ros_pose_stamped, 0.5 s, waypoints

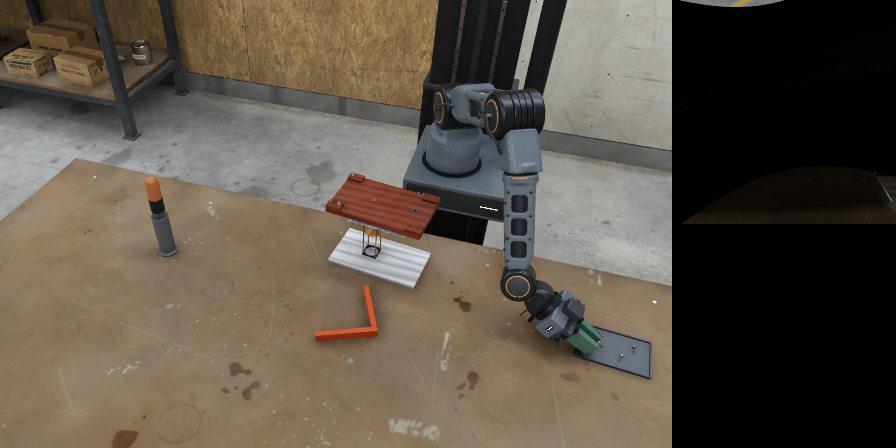R 512 373 26, 22 86 -45, -97 25 0, 13. Base. Camera 1387 123 979, -72 -24 -65, -32 95 0
pose: {position: {x: 0.5122, y: 0.3732, z: 0.0263}, orientation: {x: -0.523, y: 0.673, z: 0.322, w: 0.413}}
gripper: {position: 0.0131}
base: {forward: 0.0000, left: 0.0000, turn_left: 0.000}

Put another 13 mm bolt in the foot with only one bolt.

pose: {position: {x: 0.5128, y: 0.3738, z: 0.0253}, orientation: {x: -0.522, y: 0.673, z: 0.321, w: 0.413}}
gripper: {position: 0.0013}
base: {forward: 0.0001, left: 0.0000, turn_left: 0.000}
